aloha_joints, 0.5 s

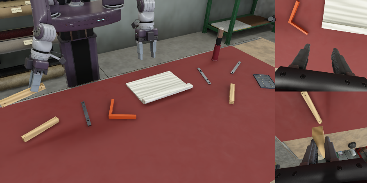R joints 12 27 46 70 -46 32 111, 509 -366 994, 14 -41 -90, 99 12 10, 21. L joints -5 26 34 77 6 30 -3, 543 138 1032, 21 -7 -98, 6 100 -6, 56. Torso joints 814. Base. Camera 1404 -386 1543, -71 40 -58, 48 88 1
[-0.080, 0.460, 0.595, 1.343, 0.103, 0.525, -0.054, 0.60, 0.202, 0.469, 0.798, 1.230, -0.800, 0.550, 1.943, 0.22, 0.814, 0.000, 0.000, 0.000]

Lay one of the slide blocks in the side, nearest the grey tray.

[0.008, 0.339, 0.809, 1.372, 0.723, 0.546, -0.895, 0.60, 0.139, 0.459, 0.734, 1.347, -0.011, 0.457, 1.863, 0.00, 0.814, 0.000, 0.000, 0.000]
